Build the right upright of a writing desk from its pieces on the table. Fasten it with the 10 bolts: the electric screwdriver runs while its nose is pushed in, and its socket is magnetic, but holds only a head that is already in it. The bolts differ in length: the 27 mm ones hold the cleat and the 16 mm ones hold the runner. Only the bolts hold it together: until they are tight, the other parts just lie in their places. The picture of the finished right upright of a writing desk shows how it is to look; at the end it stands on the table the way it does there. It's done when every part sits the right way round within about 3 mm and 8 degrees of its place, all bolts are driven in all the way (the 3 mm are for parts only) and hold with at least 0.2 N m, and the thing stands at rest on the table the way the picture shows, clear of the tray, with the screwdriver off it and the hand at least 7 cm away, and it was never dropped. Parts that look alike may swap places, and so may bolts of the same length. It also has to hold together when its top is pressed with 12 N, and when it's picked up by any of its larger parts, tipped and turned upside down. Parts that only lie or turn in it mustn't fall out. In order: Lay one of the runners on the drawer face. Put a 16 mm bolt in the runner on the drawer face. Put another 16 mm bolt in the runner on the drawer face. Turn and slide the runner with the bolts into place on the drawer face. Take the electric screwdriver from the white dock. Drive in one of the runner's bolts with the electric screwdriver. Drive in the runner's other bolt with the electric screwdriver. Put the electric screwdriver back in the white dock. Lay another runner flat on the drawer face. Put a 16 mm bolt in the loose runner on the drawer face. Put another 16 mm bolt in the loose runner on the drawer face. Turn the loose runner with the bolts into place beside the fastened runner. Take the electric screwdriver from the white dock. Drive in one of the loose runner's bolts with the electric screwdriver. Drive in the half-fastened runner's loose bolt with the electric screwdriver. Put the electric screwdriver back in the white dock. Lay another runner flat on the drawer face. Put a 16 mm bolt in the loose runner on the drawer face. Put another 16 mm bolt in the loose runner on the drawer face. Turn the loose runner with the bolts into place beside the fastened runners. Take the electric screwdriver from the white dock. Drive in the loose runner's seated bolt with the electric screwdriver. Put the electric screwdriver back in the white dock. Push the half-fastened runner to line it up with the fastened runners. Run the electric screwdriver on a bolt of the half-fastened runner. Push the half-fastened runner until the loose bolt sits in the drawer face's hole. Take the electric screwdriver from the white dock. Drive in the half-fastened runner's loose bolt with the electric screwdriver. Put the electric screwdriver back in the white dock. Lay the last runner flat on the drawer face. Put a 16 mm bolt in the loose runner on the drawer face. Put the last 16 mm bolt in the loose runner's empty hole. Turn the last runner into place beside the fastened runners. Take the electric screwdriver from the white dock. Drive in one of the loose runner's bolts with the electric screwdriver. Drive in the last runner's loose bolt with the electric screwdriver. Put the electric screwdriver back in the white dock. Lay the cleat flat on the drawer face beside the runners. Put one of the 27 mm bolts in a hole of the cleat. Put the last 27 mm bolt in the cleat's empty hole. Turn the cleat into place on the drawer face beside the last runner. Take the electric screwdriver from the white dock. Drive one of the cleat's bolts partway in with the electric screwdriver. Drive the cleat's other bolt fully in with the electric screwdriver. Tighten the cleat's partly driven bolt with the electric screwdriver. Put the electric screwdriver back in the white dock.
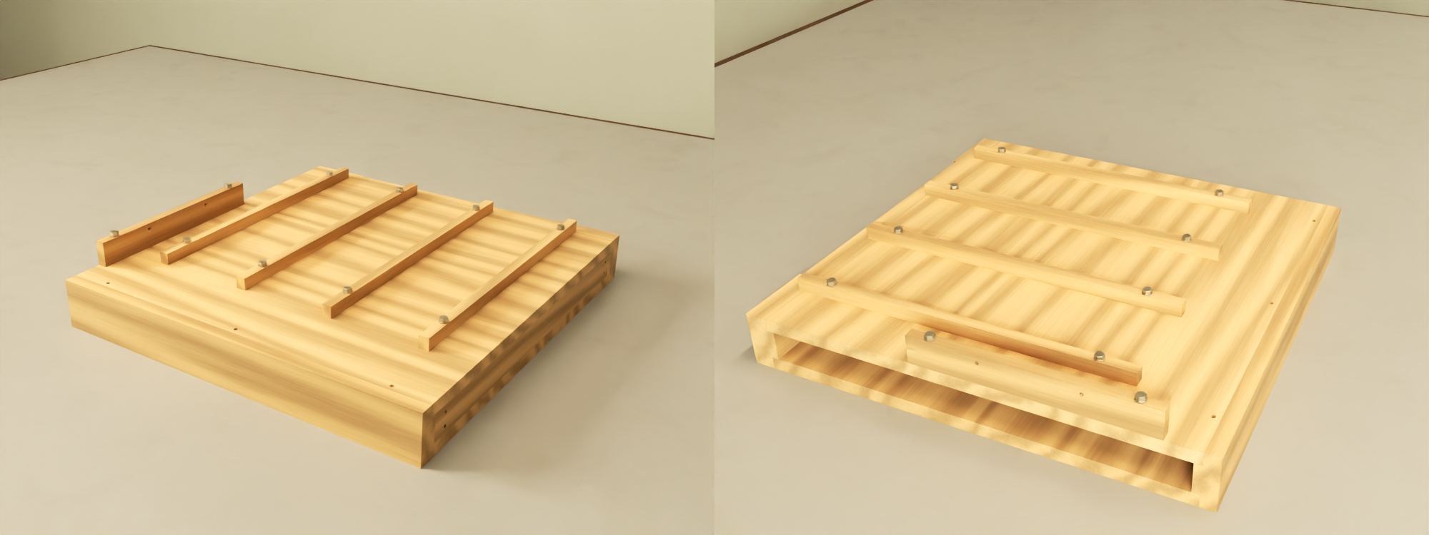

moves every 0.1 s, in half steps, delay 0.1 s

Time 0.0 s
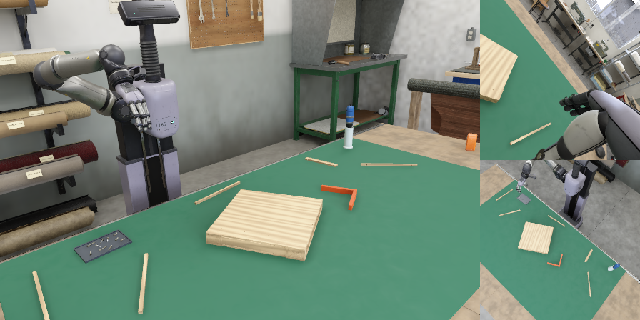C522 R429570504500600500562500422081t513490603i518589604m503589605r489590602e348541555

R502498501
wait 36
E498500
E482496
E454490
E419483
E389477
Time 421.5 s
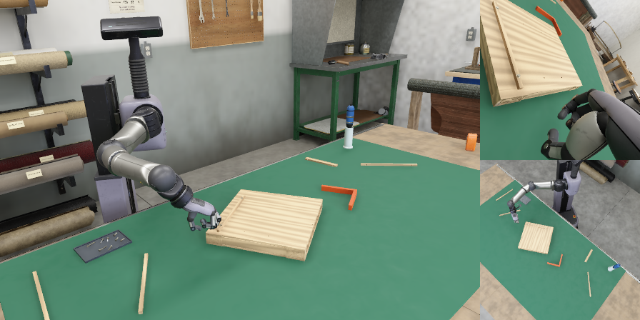C522 R472641476500600500599500514010t515523590i515555592m505537562r492534556e399599524

R501498502
hold
hold
B498499500
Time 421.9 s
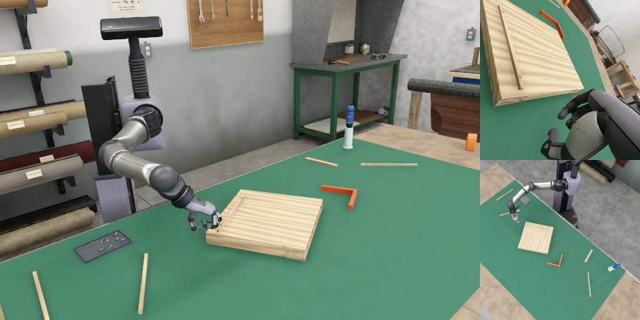C522 R472641476500600500599500517010t515523590i515555592m505537562r492534556e400599524

B491495500
B479488500
B466480500
R492498498501500498500 B457475500
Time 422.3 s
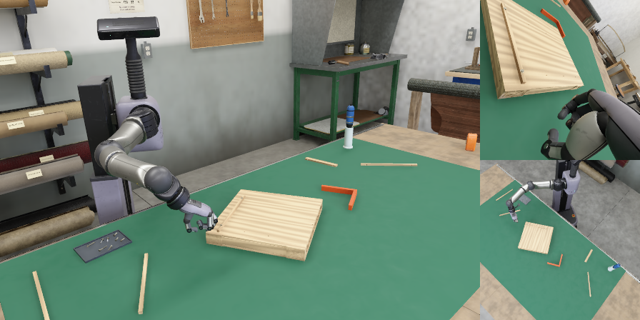C522 R467641472499600500599501517010t515523590i515555592m505537562r492534556e396599521

B451472501
B448471501
B449471500
B454473500
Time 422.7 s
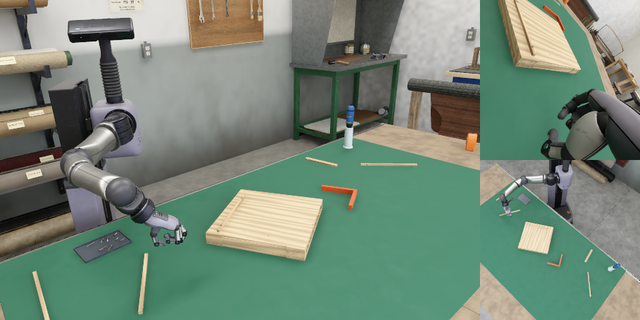C522 R447641457500600500599500517010t515523590i515555592m505537562r492534556e377599507

B462478500
B472484500
B484491500
R505498505
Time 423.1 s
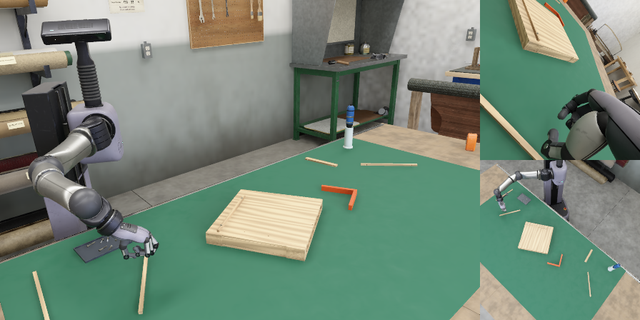C522 R433641446501600500599499517010t515523590i515555592m505537562r492534556e362599494

hold
hold
hold
hold
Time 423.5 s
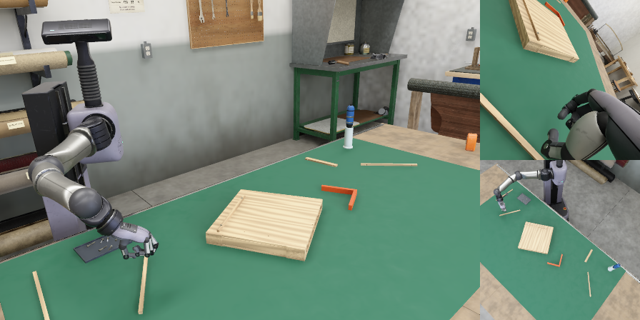C522 R434641446500600500599500517010t515523590i515555592m505537562r492534556e361599494

hold
hold
hold
hold
hold
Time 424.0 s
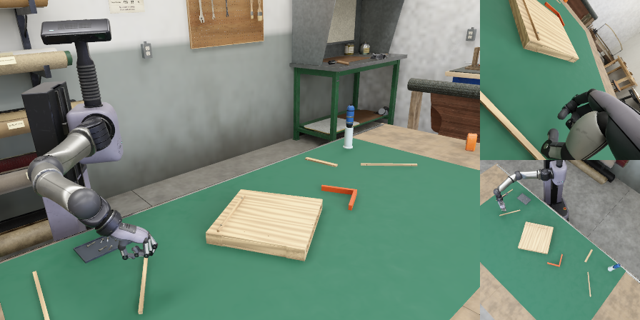C522 R433641446500600500599500517010t515523590i515555592m505537562r492534556e361599494

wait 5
R499516502
R498540501
R496568501
R496586501
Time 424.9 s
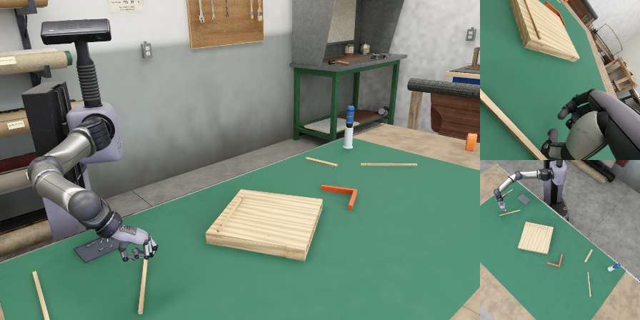C522 R433643446500600500599500517010t515523590i515555592m505537562r492534556e361599494

R496586501
R495574503
R495550503
hold
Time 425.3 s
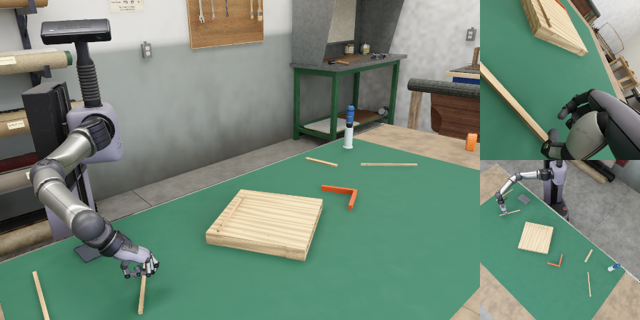C522 R432656446500600500599500517010t515523590i515555592m505537562r492534556e362602494

R499510502
hold
hold
hold
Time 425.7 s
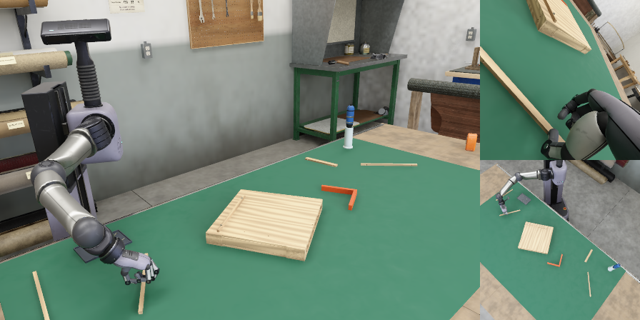C522 R432660446500600500599500517010t515523590i515555592m505537562r492534556e362602494

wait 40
R499500502499502502500
R499510502499504502500
R501520502499508502500
R501526502
R501524502
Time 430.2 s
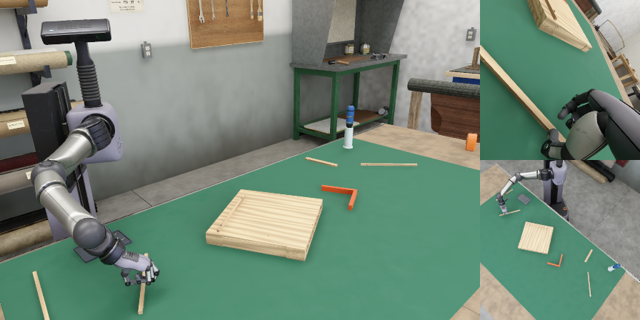C522 R432661446500600500599500515010t515523590i515555592m505537562r492534556e362603494

hold
hold
hold
hold
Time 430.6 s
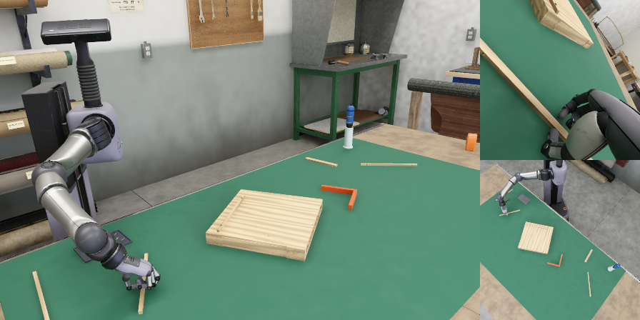C522 R432665446499600500599501513010t515523590i515555592m505537562r492534556e362603494

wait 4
R501500502
R499502502
R501504502
hold
R501502502t500501500i500498500
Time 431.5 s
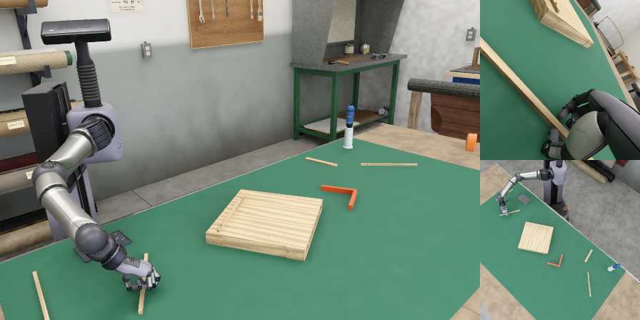C522 R432665446499600500599501513010t515523590i515555592m505537562r492534556e362603494

R499502502i500499500
Rt500504499i500497499m500500498r500500498
Rt500506498i501495498m500500497
Rr500500497
R499500502m500500497
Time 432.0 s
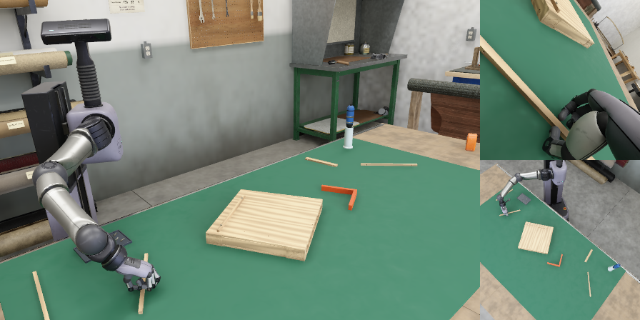C522 R432666446499600500599501513004t515528589i515551590m505537560r492534554e363603494

Rt500502500i500498500m500500497r500500498
R501500502i500498500r500500498
Rm500500497r500500498
R499502502t500503499i500497499r500500498
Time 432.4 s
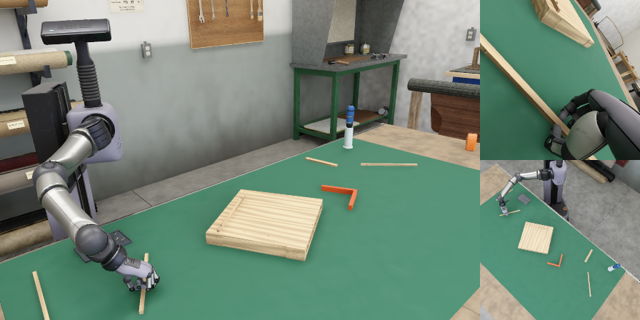C522 R432666446499600500599501513001t515530589i516549590m505537557r492534552e363603494

R499504502i500497500m500500498r500500498
R499502502t500503500m500500498r500500498
Rt500502500i500498500m500501498r500501498
Rt500504499i500497499
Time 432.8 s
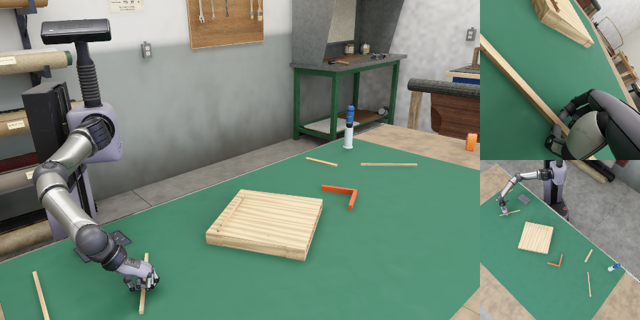C522 R432666446500600500599500513000t515530589i515549590m505537554r492534549e363604494

Rr500501499
Ri501496499r500501499
hold
R499502502r500501499
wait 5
Rt500505499
hold
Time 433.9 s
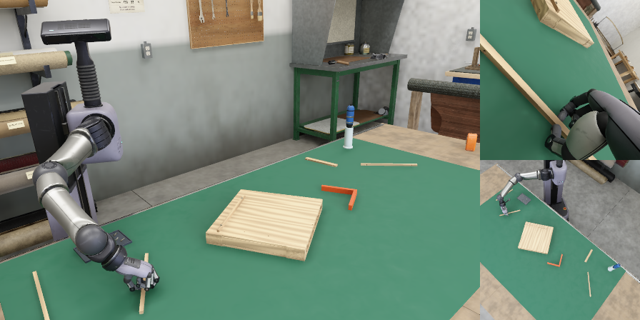C522 R432666446500600500599500513000t515530589i516548590m505538553r492537547e363603494

Re507476498
Rt501504498
Ri500495498
hold
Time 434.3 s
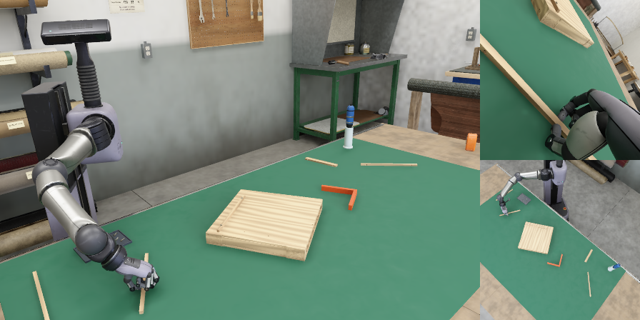C522 R432666446500600500599500513000t515531590i516549591m505538553r492537547e363601493

hold
Rt501505498
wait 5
Ri501496499
hold
hold
hold
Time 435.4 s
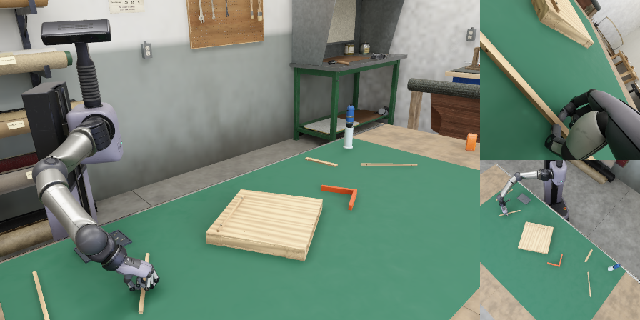C522 R432666446500600500599500513000t515530590i516548591m505538553r492537547e364600493

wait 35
E513503
E540511
E574520
E605529
E625534
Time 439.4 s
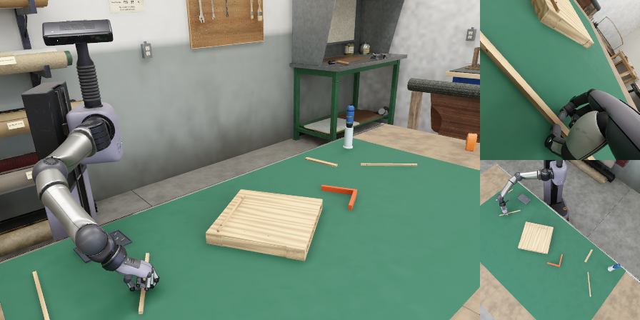C522 R432666446500600500599500513000t515530590i516548591m505538553r492537547e364600493

E630536
E619533
E593525
E557515
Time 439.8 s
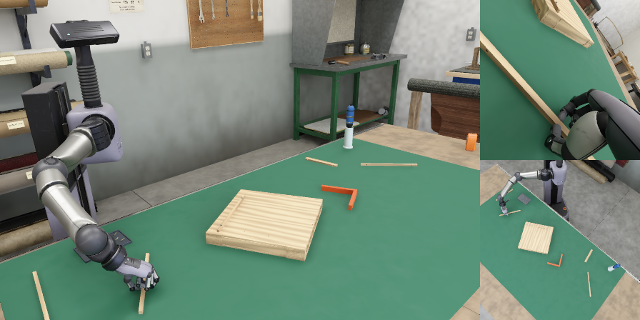C522 R432666446500600500599500513000t515530590i516548591m505538553r492537547e364600493

hold
hold
hold
hold
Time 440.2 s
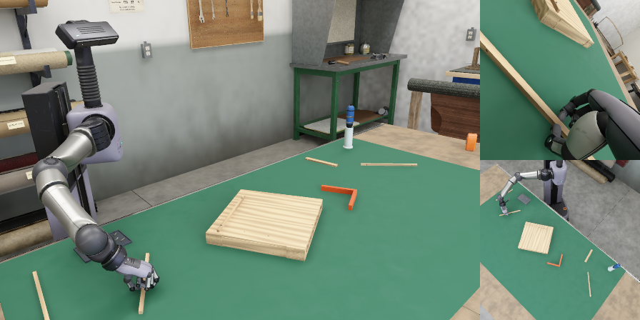C522 R432666446500600500599500513000t515530590i516548591m505538553r492537547e364600493

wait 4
R499496503
R498474501
R496444502
R498412501i500495498
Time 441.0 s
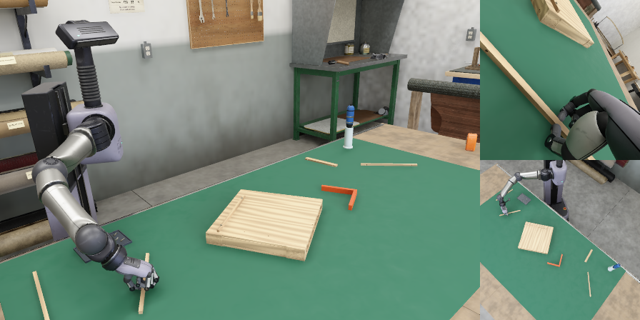C522 R432665445499600500599501513000t515530590i516548591m505538553r492537547e363600493

R501392506
R507390514500504500500t501505498
R512402530500510500500
R524432560501520502500
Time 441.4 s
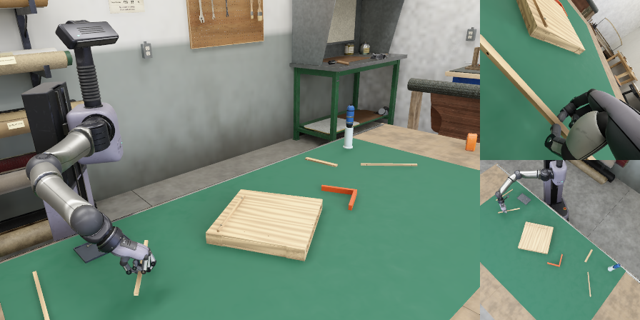C522 R432651446500600500599501513000t515530590i515548591m505538553r492537547e360597494

R532462587501530502500
R538482608501536502500
R541490618501538502500
R541492620503538501500
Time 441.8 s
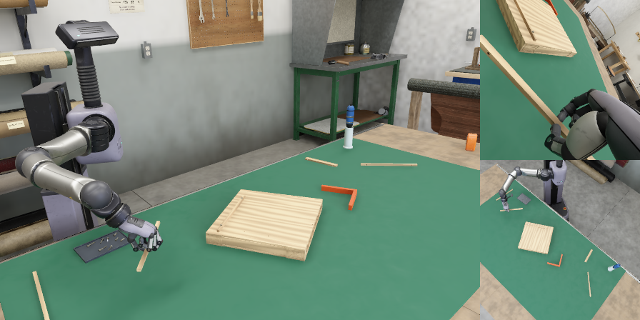C522 R436642457498600500600502499000t515530590i515548591m505538553r492537547e352591495

R541494620503538501500
R541498620503538501500e504464503
R542498617503540501500
R542498617503540501500
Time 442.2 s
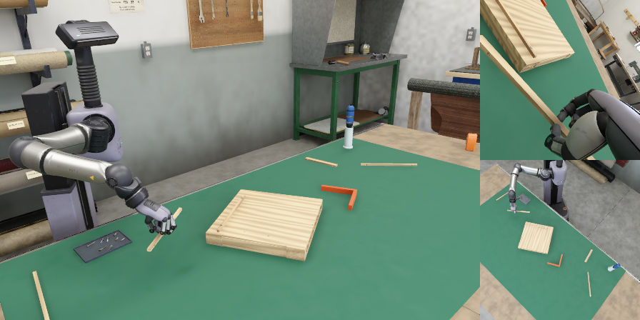C522 R443642475497600501598504479000t515530590i515548591m505538553r492537547e350584497

R541500615503540501500
R541500615503540501500
R540498616500540500500t500505498
R541498615501540502500
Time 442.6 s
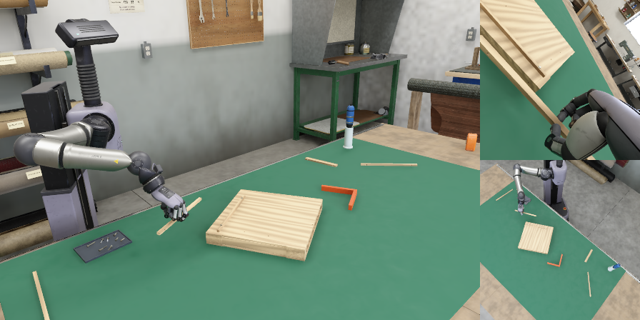C522 R449642493496600503591505459000t515530590i515548591m505538553r492537547e355583495

R542498617501540502500
R544496616501542502500
R542496617501542502500
R541496618501540502500
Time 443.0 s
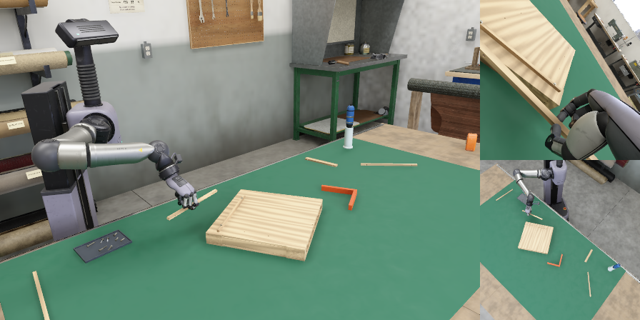C522 R456642511495600505580507440000t515531590i515548591m505538553r492537547e369588493

R541496618501540502500i501495497
R540496616501540502500e637560537
R540498616501540502500
R538496617501540502500
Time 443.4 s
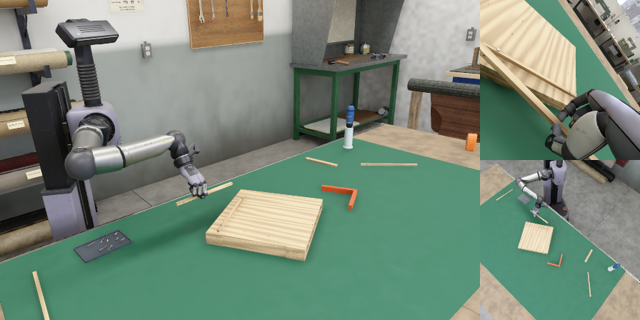C522 R462642530495600507565508424000t515531590i515548591m505538553r492537547e390596496

R537496615501538502500
R534496608501536502500e614514577
R529496595499532503500
R519496564498522501500e562490550
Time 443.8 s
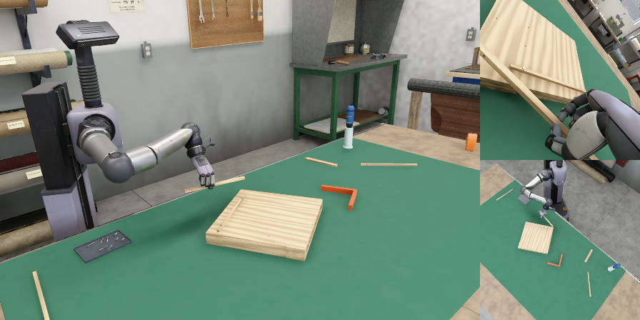C522 R468641547495600509547510412000t515531590i515548591m505538553r492537547e410603506

hold
hold
R500498504
hold
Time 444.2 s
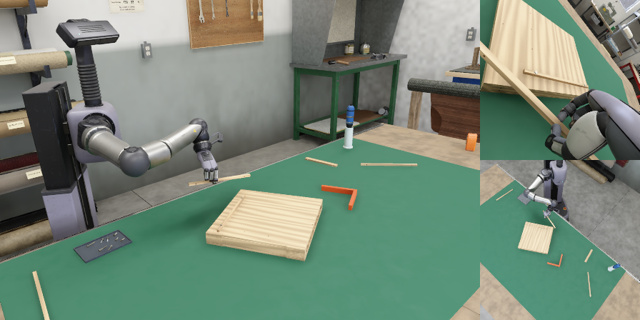C522 R471641555496600508538509408000t515531590i515548591m505538553r492537547e418602513

hold
hold
hold
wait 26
B505505493
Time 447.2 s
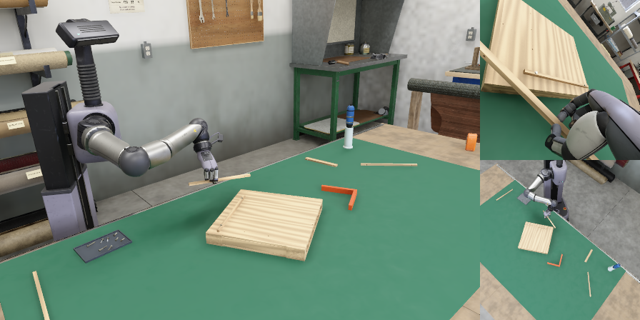C522 R471641555496600508538509408000t515531590i515548591m505538553r492537547e418601513

B516514480
B529523467
B537530457
B540533453
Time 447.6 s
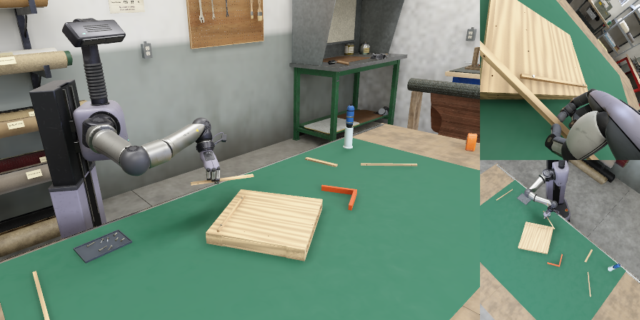C522 R474641554497600509532509406000t515531590i515548591m505538553r492537547e419601515

B537530455
B529524465
B517514479
B508507490
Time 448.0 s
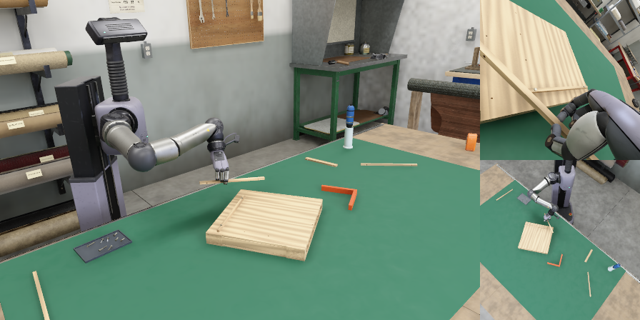C522 R482641553497600509520509403000t515531590i515548591m505538553r492537547e421601521

B509511486
B518523472
B528534459
B533539453
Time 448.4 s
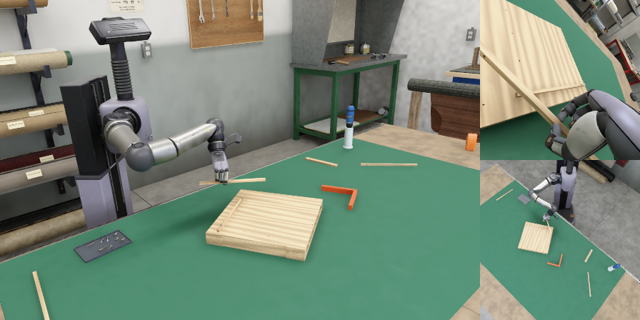C522 R482641552499600509514510401000t515531590i515548591m505538553r492537547e421601524

B532538453
B526532460
B517522473
B508510488
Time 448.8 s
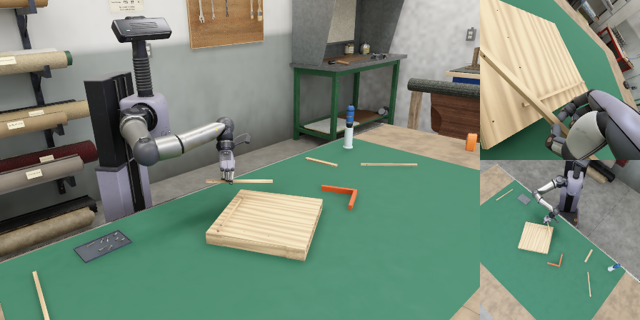C522 R488641553499600509501509400000t515531590i515548591m505538553r492537547e422601533

B506510489
B511521478
B518534464
B523543455
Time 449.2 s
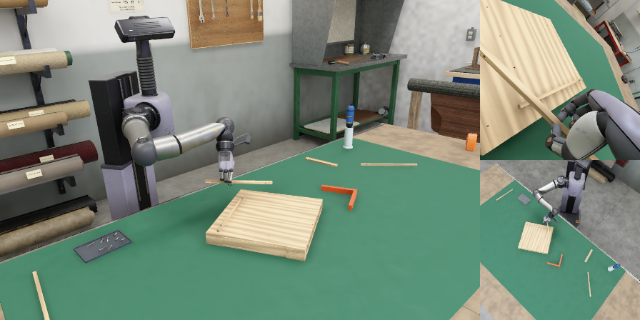C522 R487641552500600510496510401000t515531590i515548591m505538553r492537547e422601536

B525545453
B522540458
B516529469
B508515484
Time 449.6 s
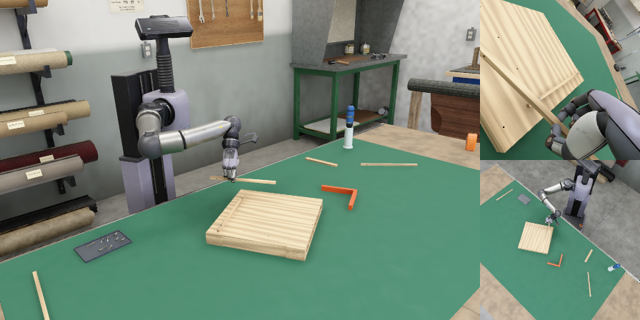C522 R491641556501600509483509402000t515531590i515548591m505538553r492537547e423601548

B503509491
B504517483
B509532469
B514544458
